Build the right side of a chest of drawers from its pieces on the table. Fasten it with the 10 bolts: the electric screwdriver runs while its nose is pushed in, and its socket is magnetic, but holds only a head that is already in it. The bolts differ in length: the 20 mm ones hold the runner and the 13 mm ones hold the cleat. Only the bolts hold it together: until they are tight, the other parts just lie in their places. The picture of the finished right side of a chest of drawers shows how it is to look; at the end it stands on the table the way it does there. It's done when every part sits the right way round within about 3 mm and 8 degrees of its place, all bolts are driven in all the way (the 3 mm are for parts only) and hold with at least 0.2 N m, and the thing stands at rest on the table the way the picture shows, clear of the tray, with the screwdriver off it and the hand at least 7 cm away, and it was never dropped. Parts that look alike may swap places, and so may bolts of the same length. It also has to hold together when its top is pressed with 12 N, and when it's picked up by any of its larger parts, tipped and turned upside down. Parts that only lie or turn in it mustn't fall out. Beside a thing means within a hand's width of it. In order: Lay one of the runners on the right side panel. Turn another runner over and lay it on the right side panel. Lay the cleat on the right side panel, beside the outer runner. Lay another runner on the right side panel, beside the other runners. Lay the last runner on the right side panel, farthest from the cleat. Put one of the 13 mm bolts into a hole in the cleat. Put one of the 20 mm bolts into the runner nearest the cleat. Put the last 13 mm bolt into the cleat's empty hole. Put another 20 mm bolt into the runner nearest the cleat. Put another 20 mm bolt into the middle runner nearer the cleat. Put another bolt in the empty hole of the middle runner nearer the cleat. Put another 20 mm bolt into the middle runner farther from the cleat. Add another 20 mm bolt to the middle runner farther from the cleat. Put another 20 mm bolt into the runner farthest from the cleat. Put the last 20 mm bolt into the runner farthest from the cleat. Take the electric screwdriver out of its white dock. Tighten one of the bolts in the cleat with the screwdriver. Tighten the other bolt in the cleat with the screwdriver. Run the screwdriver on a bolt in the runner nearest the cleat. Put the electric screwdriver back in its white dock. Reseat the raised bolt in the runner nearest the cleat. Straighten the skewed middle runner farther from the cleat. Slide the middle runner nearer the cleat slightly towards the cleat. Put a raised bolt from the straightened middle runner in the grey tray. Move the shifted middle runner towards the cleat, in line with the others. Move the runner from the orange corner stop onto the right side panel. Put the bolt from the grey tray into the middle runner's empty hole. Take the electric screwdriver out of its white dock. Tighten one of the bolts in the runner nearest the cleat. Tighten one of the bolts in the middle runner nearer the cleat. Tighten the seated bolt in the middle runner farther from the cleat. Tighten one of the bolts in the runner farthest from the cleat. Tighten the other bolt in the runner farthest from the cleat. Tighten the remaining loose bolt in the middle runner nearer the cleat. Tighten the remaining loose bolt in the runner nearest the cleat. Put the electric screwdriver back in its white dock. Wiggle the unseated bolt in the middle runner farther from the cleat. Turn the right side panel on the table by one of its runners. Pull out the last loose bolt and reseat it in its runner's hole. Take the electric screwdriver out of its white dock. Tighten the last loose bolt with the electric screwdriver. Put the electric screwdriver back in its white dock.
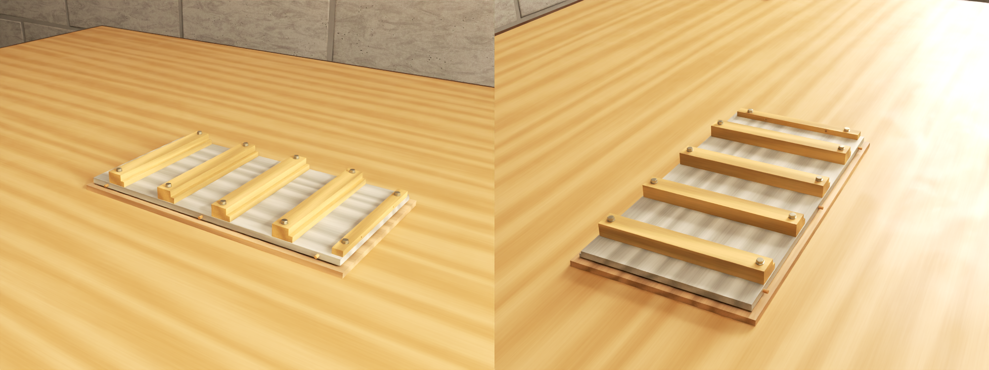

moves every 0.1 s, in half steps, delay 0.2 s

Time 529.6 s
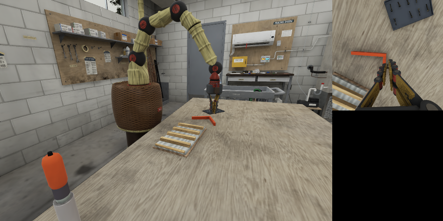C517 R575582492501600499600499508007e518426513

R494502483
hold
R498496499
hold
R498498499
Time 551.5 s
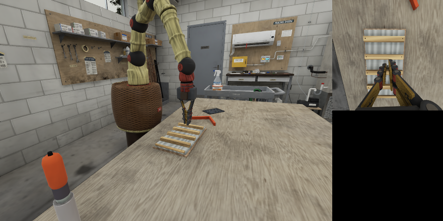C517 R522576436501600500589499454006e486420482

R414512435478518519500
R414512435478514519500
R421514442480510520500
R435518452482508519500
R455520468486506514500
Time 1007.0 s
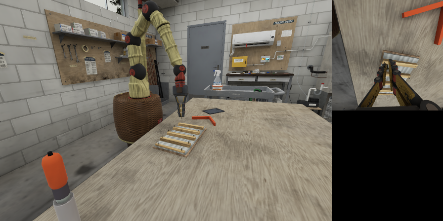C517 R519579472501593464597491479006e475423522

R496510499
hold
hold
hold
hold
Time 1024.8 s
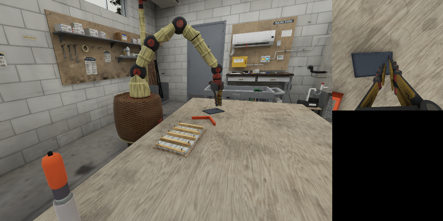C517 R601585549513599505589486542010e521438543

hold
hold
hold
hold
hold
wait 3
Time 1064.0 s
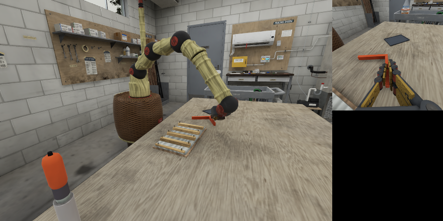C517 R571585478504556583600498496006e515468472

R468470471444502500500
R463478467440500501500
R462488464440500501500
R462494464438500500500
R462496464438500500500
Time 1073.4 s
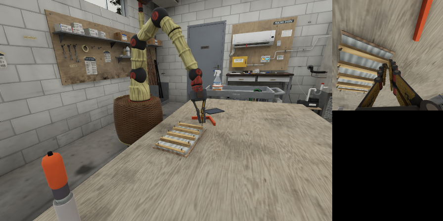C517 R547583454509591459600492503006e490434513

R498498493531500497500
R498498493533500498500
R499496497527500495500
R500498500519498496500
R501500503
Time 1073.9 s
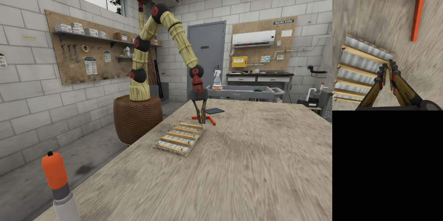C517 R547583453510598481599490501006e491430504

hold
hold
hold
R497496501
R496496499
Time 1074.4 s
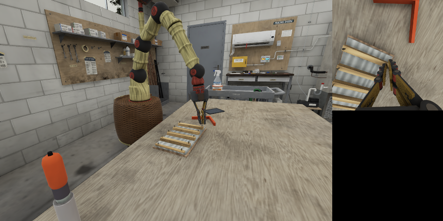C517 R547583453512599489599488501006e491431501

R498498499
hold
R500498504
R499496504
R497496501
R499498497
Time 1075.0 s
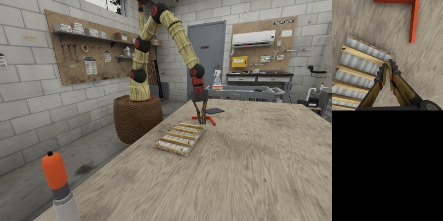C517 R547583453512599489599488501006e491431501

R501498498
R499496502
hold
R495498502
hold
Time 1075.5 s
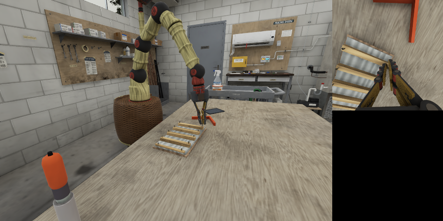C517 R547583453512599489599488501006e491431501

hold
R500500500
hold
hold
hold
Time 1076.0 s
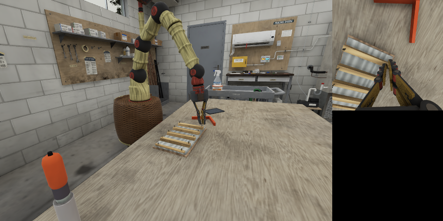C517 R547583453512599489599488501006e491431501

R498500499
hold
hold
hold
hold
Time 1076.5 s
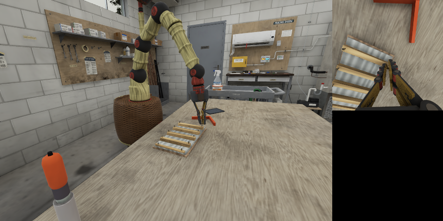C517 R547583453512599490599488501006e491431500

hold
hold
hold
hold
hold
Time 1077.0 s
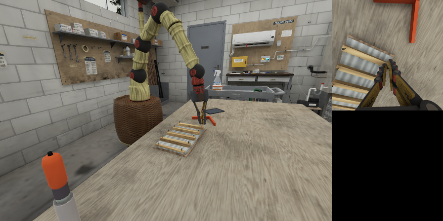C517 R547583453512599489599488501006e491431500

hold
hold
hold
hold
hold
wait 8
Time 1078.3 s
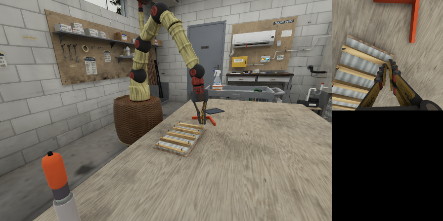C517 R547583453512599489599488501006e491431500

hold
hold
hold
hold
hold
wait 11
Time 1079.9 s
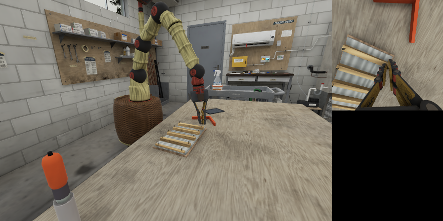C517 R547583453512599489599488501006e491431500

hold
hold
hold
hold
hold
hold
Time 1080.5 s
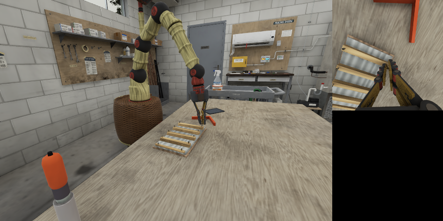C517 R547583453512599489599488501006e491431500

hold
R497498501
R497496501
R497492501
R499488502
R499486502
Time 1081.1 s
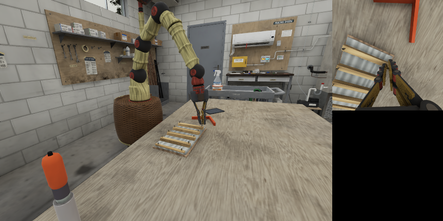C517 R547583453512599489599488501006e491431501

R497488501
hold
hold
hold
hold
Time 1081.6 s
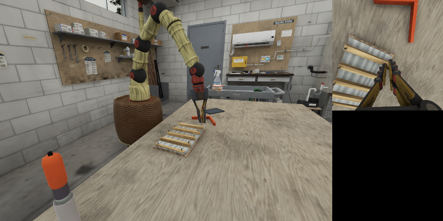C517 R547581453512599489599488501006e490430501

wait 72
R499498502498500499500
R499500502496500499500
R497504503493500497500
R497506503493500497500
R499504502494500498500
R502500501496500499500
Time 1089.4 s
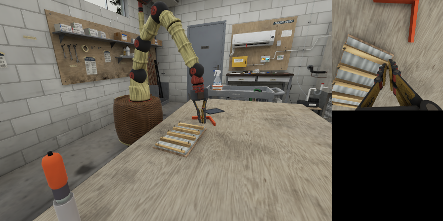C517 R547582453513598487599487501006e490430502

hold
R500498500
R499498502
R497498501
hold
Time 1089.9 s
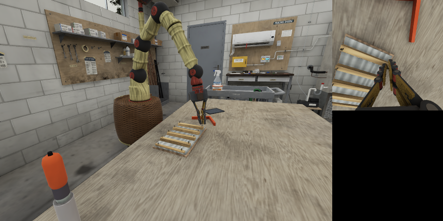C517 R547583453513598484599487502006e491430503

hold
R500498500
R501498503
R499498502
hold
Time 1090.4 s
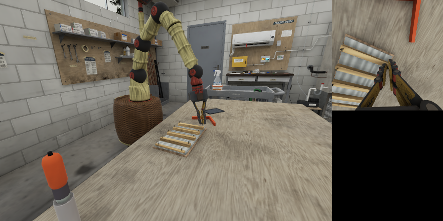C517 R547583453513598484599487501006e491430502

hold
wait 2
R497498503
hold
R496498500
R496500499
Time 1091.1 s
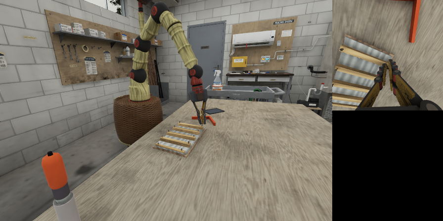C517 R547583454514598484599486502006e491430503

R498500499
R500502500
hold
hold
hold
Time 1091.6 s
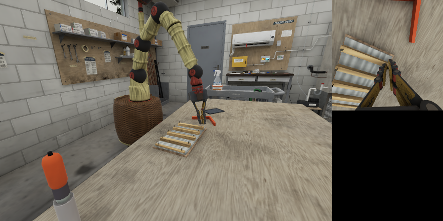C517 R547584454514598484599486502006e491430502

hold
hold
hold
hold
hold
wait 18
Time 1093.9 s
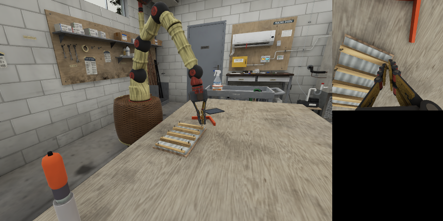C517 R547584453514598484599486502006e491430502

hold
hold
hold
hold
hold
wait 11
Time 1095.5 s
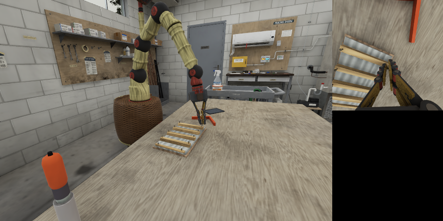C517 R547584453514598484599486502006e491430502

hold
hold
hold
hold
hold
